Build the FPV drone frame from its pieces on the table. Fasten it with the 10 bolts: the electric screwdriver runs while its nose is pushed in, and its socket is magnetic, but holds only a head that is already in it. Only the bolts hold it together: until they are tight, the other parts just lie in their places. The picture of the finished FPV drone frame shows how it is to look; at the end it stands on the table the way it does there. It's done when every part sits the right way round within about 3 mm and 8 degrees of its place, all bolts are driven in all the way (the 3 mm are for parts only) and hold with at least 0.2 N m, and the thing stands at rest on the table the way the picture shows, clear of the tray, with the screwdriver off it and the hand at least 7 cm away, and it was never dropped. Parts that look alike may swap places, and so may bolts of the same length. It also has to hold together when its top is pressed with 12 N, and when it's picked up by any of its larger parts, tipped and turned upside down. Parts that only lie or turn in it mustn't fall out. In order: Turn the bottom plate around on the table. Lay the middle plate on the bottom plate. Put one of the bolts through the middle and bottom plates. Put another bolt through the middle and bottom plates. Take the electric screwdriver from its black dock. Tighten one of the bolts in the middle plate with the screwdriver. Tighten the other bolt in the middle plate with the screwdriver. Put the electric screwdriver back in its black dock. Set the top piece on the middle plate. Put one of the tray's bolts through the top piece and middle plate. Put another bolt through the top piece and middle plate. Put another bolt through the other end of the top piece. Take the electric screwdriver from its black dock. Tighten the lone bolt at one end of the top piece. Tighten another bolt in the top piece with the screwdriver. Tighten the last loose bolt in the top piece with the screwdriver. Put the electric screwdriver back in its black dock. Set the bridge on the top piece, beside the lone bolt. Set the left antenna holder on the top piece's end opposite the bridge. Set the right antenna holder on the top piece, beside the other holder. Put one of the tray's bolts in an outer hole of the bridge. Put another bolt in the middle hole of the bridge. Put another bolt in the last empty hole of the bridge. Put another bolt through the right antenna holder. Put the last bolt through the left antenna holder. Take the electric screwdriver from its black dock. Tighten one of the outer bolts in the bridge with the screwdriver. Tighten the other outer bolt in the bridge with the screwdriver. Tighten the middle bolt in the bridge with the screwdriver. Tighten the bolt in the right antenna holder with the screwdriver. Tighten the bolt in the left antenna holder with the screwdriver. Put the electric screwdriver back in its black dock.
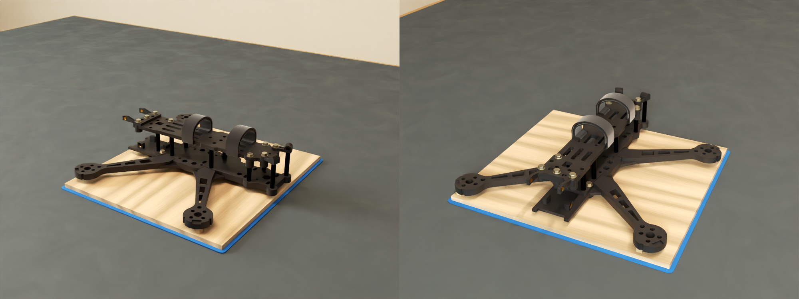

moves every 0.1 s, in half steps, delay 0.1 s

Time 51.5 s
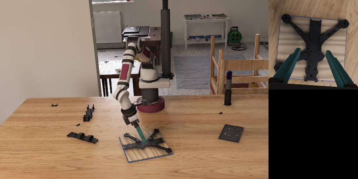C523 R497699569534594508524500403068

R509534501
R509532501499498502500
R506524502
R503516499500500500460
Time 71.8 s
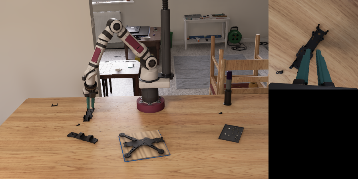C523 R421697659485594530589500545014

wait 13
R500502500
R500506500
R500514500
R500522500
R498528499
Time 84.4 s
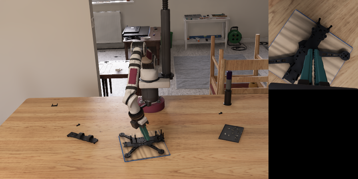C523 R503700569527594522563500423004

hold
hold
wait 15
R500500500500502500500
R501502498500504500500
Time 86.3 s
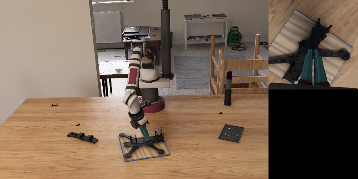C523 R503700569527594522563500422004

R501504498498504499500
hold
R500504500497502501500
hold
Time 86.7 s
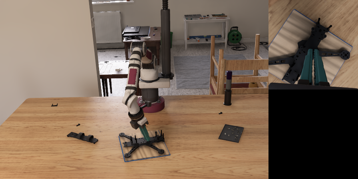C523 R503700569527594521561500421004

R500504500
R500504500
hold
hold
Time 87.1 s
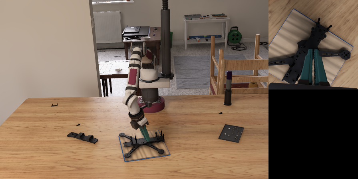C523 R503701569527594520561500421004

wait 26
R500500500
R500498500
R500496500501502498500
R502496501501504498500
R501500503
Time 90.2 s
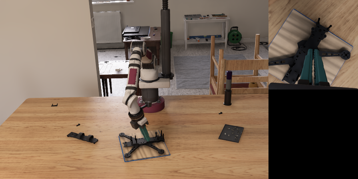C523 R503701569528594520561499420004

R499502502
R500504500
hold
R500504500
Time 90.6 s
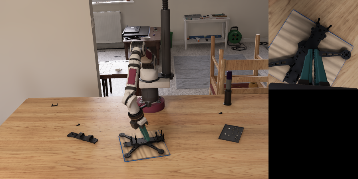C523 R503701570528594520560500420004

hold
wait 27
R500500500
R500498500
R501496498
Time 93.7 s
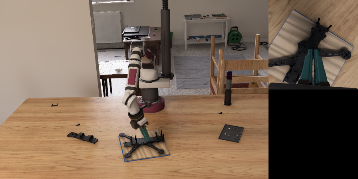C523 R503701570528594520560500420004

hold
R501500498500502500500
hold
R500504500
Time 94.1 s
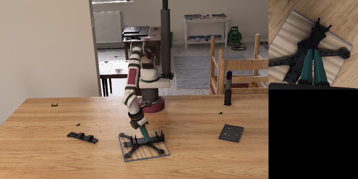C523 R503701569528594520559499419004

R500504500
R500504500
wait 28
R500502500
R500498500
R500496500
hold
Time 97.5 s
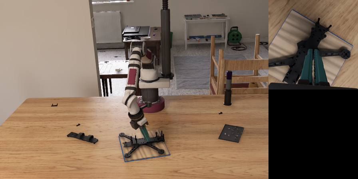C523 R503701569528594520559499419004

R497500501
R497502501
R500504500
hold
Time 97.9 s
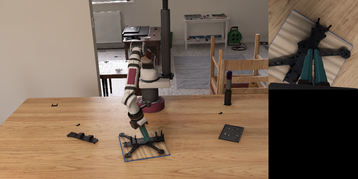C523 R503701569528594520559499419004

R500504500
hold
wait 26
R502502501
R502498501
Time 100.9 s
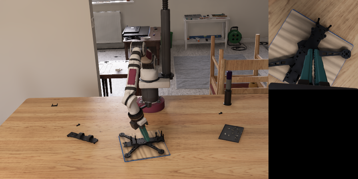C523 R503701569528594520559500419004

R502496501499500497500
hold
hold
R500502500
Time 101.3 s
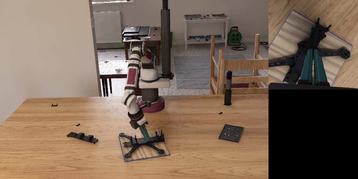C523 R503701569529594520559499419004

hold
R500504500
hold
hold
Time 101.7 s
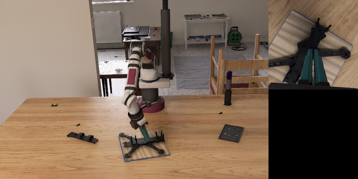C523 R503701569529594520559499419004

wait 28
R502500501
R502496501
R500496500501500498500
R497498501501502498500
hold
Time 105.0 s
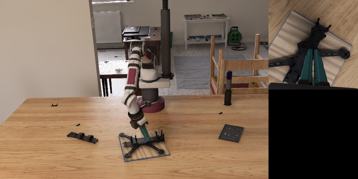C523 R503701570529594520559499419004

R500502500
R500504500
R500504500
R500504500
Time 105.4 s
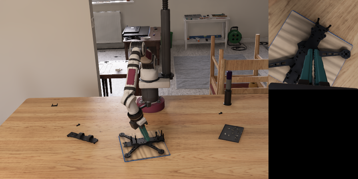C523 R503701570530593520558499419004

hold
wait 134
R501502498
hold
hold
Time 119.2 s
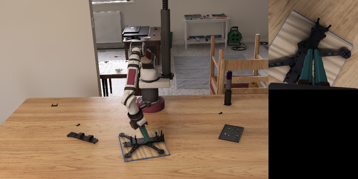C523 R503701569529593520558499419004

hold
hold
hold
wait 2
R500502500
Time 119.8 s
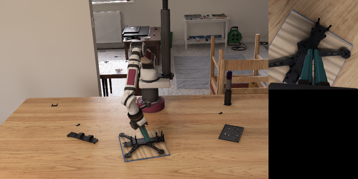C523 R503701569530593520558499419004

hold
hold
hold
hold
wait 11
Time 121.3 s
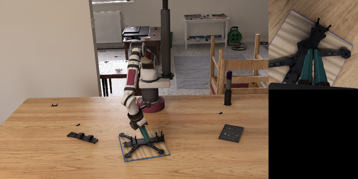C523 R503701569530593520558499419004

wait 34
R500502500
hold
R500502500
R500502500
R500502500
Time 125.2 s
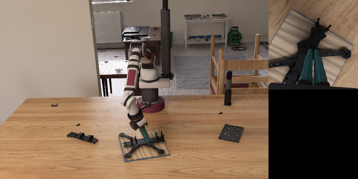C523 R503702569530593520558499419004

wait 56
R500502500500500500515
R500502500500500500509
hold
hold
hold
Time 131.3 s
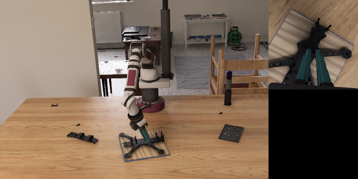C523 R503702569529593520558499419013

hold
R500494500
R500486500
R500476500
R500464500
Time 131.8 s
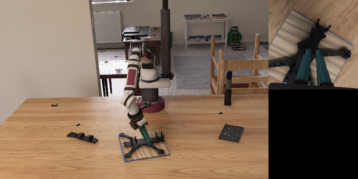C523 R503701569529593520558499419013

R500462500500498500500
R500472500
R500482500
hold
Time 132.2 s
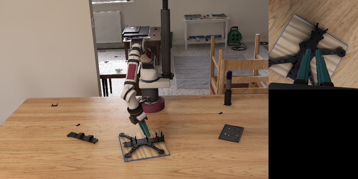C523 R503693569529594520559499419013

hold
hold
hold
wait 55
R503496499
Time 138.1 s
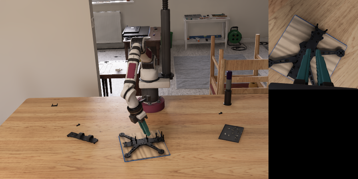C523 R503693569529593520559499419013

R506490499500498500500
R518486498499490502500
R535484495497478501500
R557486490494466501500
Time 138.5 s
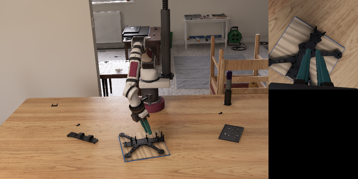C523 R506691569528594521563499422013

R578488488493456500500
R590492488490448500500
R598496491488444499500
R604498493488444499500
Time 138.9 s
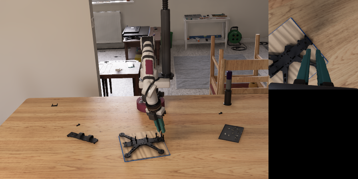C523 R522689567519595523585496448013

R604498496489444498500
R604496500489444498500
R603496505488444497500
R605496508488446497500
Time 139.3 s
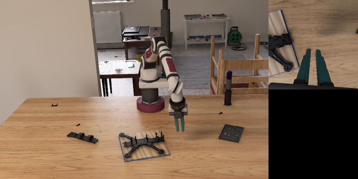C523 R547688566509597521599493493013

R605498513491446496500
R604498517491448496500
R602500521491448496503
R601500525489448498500
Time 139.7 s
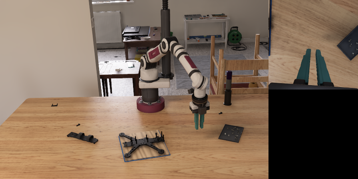C523 R569687570502599516594493532013

R602498528489450495500
R602496531489450495496
R600496534491450496500
R598498537491452496500
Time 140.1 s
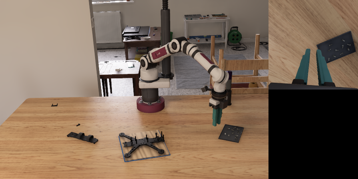C523 R588687575499600510579495561016

R594500539489452495505
R584502537491458496500
R568502532493466496500
R549504524495476497500
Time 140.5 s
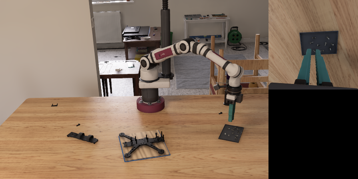C523 R608687584499600502552499585011

R532504514497486498500
R515502506499492497500
R504502501499498497500
hold
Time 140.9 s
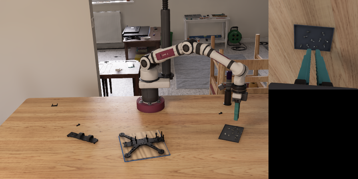C523 R612688586500600500546500589011

hold
hold
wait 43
R499500502
R501504503500502500500
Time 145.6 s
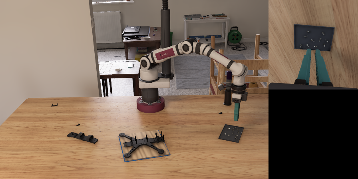C523 R612688586500600500546500589011

R501510506500508500500
R500520510500514500500
R500530514500520500500
R500540517500524500500
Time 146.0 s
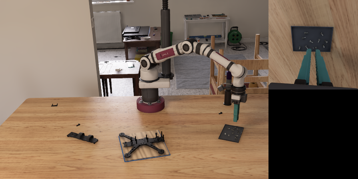C523 R612691588500600500553500585011

R501544520500528500500
R502540518500526500500
R502532516500522500500
R500522510500516500500
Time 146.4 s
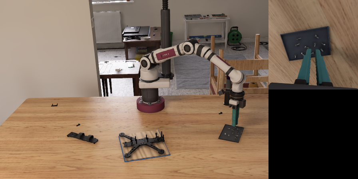C523 R613699591500600500568500573011

R501512506500510500500
hold
R499502502
hold
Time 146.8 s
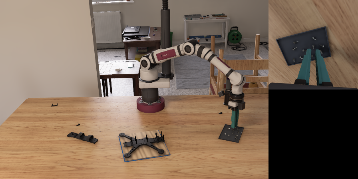C523 R613702593500600500572500569011

hold
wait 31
R499502502
R495506504
R493512507
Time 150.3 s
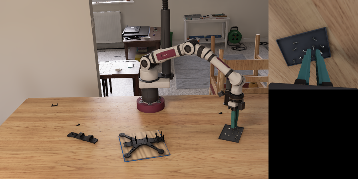C523 R612702593500600500572500569011

R488516511500502500500
R489518512
R493516507
R498514503
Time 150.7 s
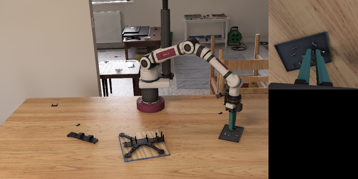C523 R610706595500600500573500568011

R499514502
R499512502
R500508500
R500504500
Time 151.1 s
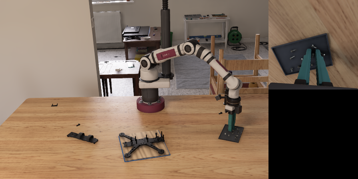C523 R610708595500600500573500568011

hold
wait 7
R500502500500500500489
hold
hold
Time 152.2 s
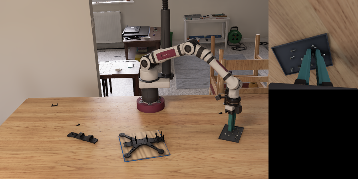C523 R610708595500600500573500568011

hold
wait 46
R500500500
R500494500
R498484499
